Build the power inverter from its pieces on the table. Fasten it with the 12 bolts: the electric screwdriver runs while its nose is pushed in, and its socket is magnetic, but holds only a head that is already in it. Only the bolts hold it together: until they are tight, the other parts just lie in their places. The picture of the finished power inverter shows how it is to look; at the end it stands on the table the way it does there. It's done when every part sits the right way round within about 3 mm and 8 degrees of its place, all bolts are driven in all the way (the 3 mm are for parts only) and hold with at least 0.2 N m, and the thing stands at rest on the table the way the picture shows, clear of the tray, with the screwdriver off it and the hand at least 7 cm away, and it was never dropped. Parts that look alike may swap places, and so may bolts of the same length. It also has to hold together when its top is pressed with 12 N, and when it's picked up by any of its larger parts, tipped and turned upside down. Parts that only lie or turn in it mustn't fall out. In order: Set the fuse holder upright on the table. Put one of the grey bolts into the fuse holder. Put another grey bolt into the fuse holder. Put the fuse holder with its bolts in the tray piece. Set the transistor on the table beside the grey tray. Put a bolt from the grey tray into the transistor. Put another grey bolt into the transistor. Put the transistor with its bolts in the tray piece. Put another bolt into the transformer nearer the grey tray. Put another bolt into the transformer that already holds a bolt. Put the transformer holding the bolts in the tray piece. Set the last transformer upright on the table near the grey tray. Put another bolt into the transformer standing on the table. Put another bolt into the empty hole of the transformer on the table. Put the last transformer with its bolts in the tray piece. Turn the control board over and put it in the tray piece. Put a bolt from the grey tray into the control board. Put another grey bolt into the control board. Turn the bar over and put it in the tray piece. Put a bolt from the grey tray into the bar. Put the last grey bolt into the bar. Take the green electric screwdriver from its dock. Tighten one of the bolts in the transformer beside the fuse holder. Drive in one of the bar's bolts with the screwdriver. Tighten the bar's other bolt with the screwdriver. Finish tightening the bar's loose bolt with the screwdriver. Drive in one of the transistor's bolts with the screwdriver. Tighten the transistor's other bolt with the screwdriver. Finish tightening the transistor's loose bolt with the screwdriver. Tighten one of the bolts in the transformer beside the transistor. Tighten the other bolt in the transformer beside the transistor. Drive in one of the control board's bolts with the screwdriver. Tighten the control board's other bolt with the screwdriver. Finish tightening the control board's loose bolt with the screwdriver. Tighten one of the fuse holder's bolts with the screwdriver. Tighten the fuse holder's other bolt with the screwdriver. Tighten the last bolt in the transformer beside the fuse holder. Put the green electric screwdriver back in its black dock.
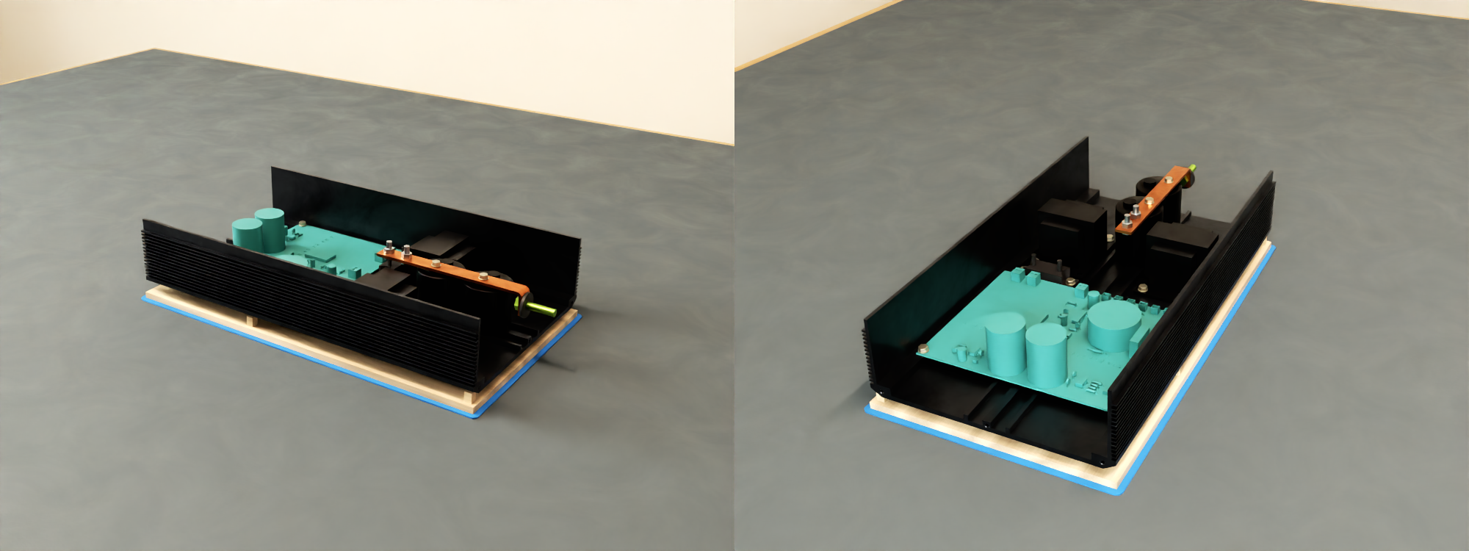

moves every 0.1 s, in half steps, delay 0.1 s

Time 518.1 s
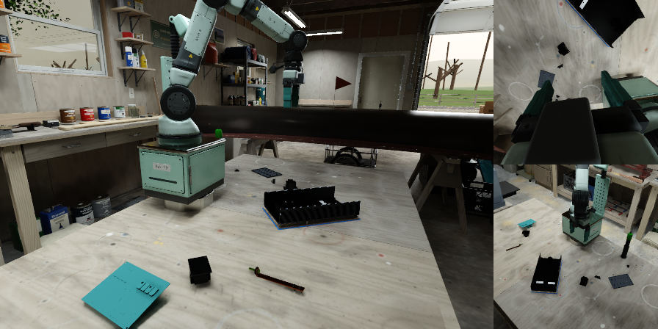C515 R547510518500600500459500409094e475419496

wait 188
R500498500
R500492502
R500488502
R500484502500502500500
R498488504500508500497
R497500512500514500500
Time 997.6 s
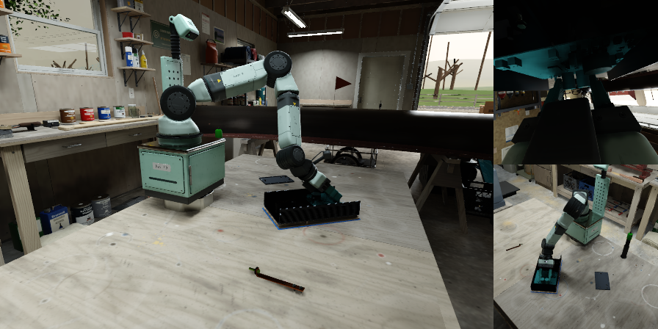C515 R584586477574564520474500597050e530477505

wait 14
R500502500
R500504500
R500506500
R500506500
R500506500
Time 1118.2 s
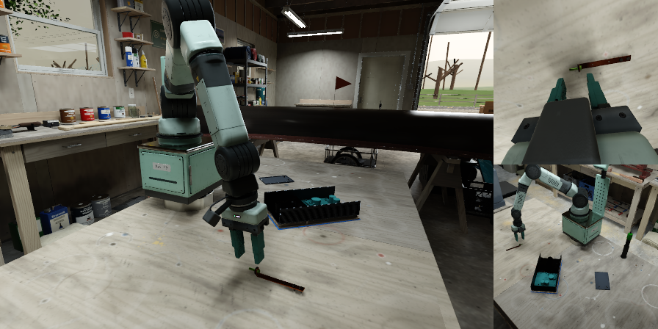C515 R507588385513599503584491446042e472459413

hold
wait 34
R500498500500500500504
R504494498500504502500
R511488495500510504515
R519476490501518506500
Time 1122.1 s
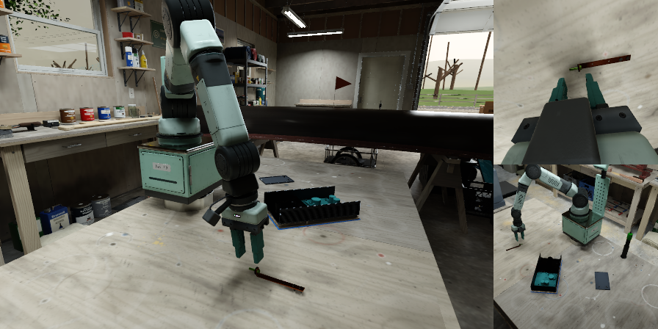C515 R508588385512599503583492444048e473459414

R525464485501526508515
R530452483501532510500
R534448482499536510509
R534450482499534510500
R529460485499528510503
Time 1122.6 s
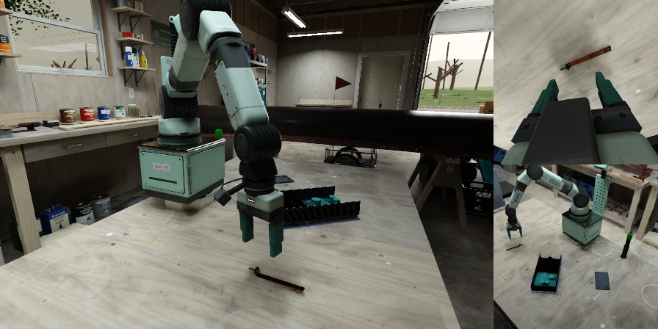C515 R516576381504600501564498423075e483454422

R519474490501518506500
R513484493500512504500
R506492495
R502498500
hold
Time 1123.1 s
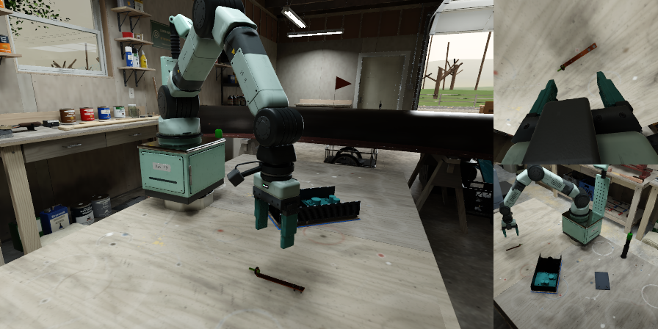C515 R520570379500600501554501416078e487453425

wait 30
R500500500500500500496
R496504502500496498500
R492508505500492498486
R483516508500484496500
R477526511501476492486
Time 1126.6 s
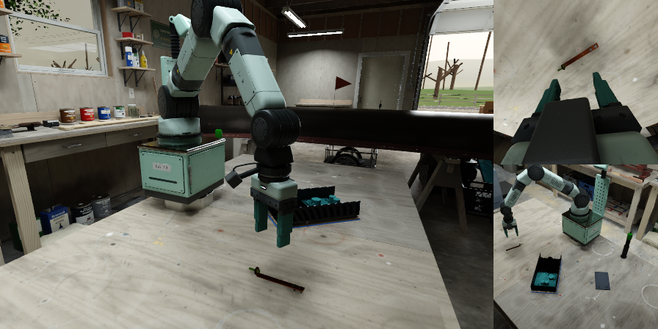C515 R518573380502600500560499420064e485453424

R471536515501470490500
R468542520499466490490
R470542519499468490500
R474538517499472490497
R479534512499478492500
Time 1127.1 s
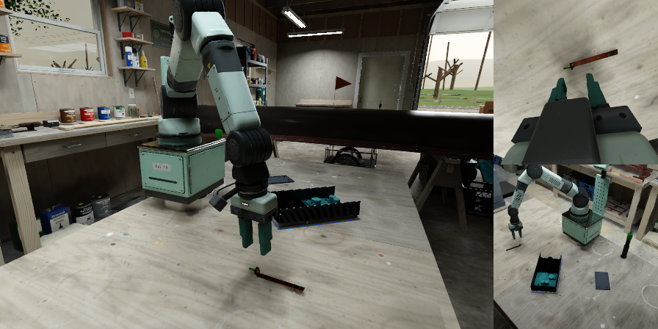C515 R510583384511599502580493440038e474456416

R485530508499484494500
R494520505
R498512500
hold
R500502500
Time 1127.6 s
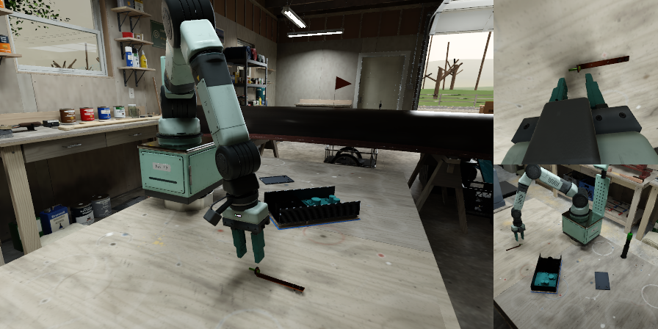C515 R508588385513599502584490446038e472459413

hold
R500500500
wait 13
R500502500
R500508500
R500518500
R500530502
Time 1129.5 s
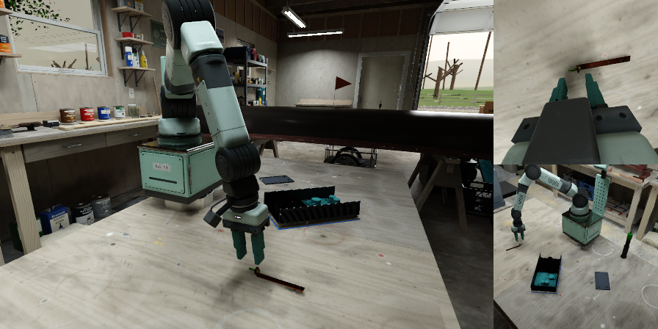C515 R508590385513599502584490446038e472461412

R502536502
R502536500
R502530500
R502520500
R500510502
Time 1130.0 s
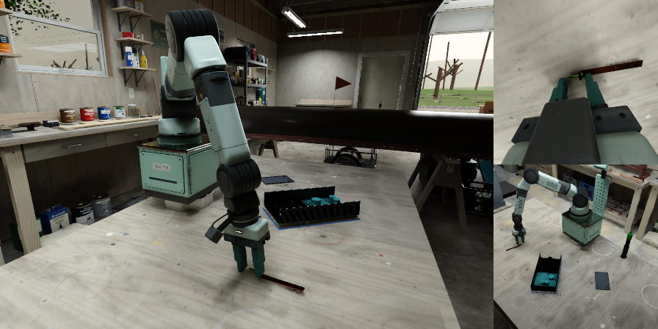C515 R508598386513599502584490446038e474467410

hold
R500500500
R500500500500500500462
hold
R500500500
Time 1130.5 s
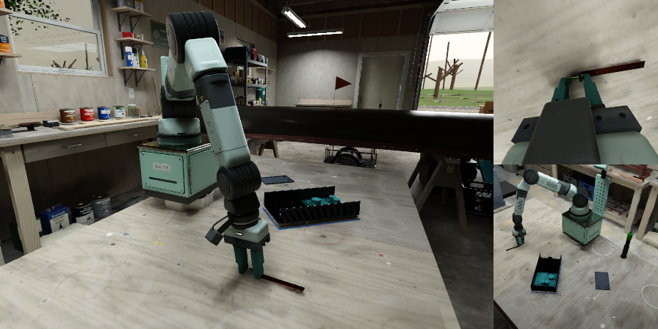C515 R508599386513599502584490446026e475468409

hold
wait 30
R500498500
R500494500
R500486500
R500476500498502504500
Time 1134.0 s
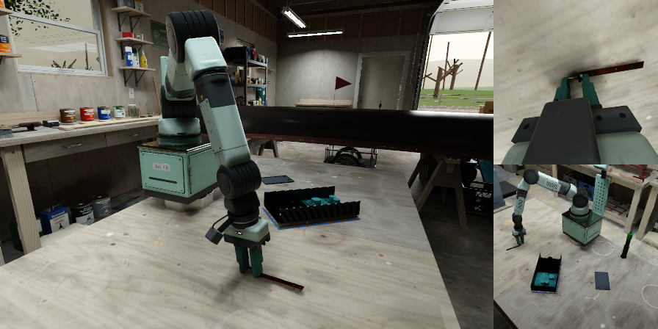C515 R508597386513599502584490446026e474466410

R498468500495504509500
R498466504492506517500
R499470506488510523500
R497474510481516532500
R495480513478518537500e632496606
